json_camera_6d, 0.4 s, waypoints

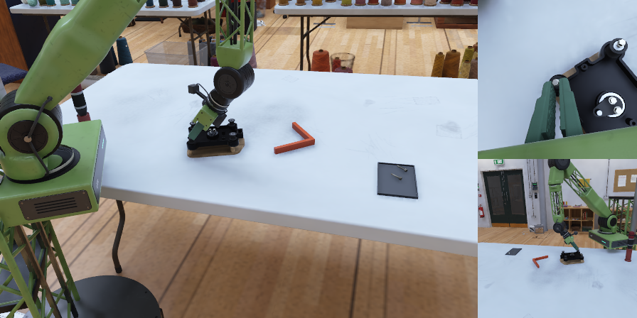R -140 -65 1260, -53 60 59, 29 -53 80, 8. Base. Camera 653, -7 -85 -52
{"arm": {"position": [-0.140, -0.065, 1.260], "rotation": [-0.795, -0.598, -0.103, 0.292, -0.526, 0.799], "gripper": 0.008}, "base": [0.000, 0.000, 0.000]}

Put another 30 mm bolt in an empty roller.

{"arm": {"position": [-0.140, -0.065, 1.260], "rotation": [-0.795, -0.598, -0.103, 0.292, -0.526, 0.799], "gripper": 0.023}, "base": [0.000, 0.000, 0.000]}
